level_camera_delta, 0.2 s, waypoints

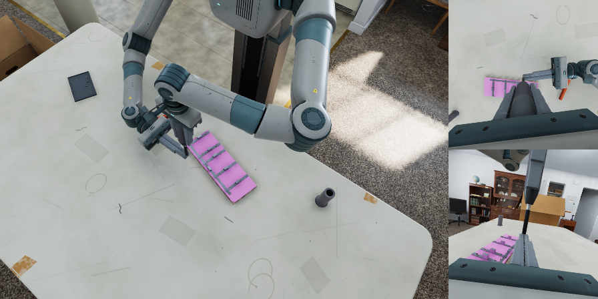R -115 945 482, 80 2 -60, -60 -1 -80, 1. L -106 812 477, 1 100 0, -80 0 60, 37. Base. Camera 1056, 3 88 47, 100 -3 0

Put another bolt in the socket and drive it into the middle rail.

R500499500500500500499 L500500500500500500463 B500500500
